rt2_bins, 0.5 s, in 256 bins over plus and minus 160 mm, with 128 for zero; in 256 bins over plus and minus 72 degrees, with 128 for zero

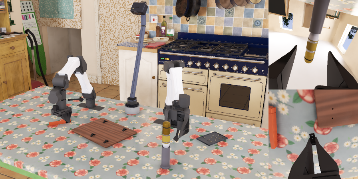R 428 -186 824, 5 -1 -100, 20 98 0, 11. L 437 470 892, 100 5 -4, -5 100 -1, 75. Camera 1764 1012 1600, -83 -47 -32, -49 87 -1

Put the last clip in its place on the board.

0 109 179 117 129 128 123 227 128 128 128 128 128 128 1
